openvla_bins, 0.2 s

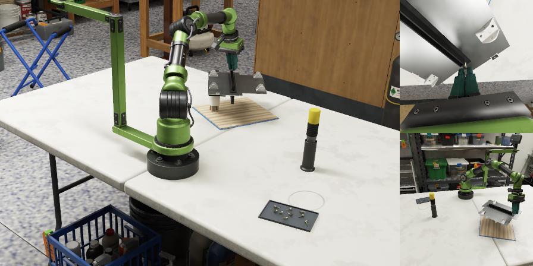R 135 -273 2207, 13 80 59, -84 -23 50, 6. Camera 1618, 3 -90 -43

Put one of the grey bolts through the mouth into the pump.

128 129 130 128 132 128 0
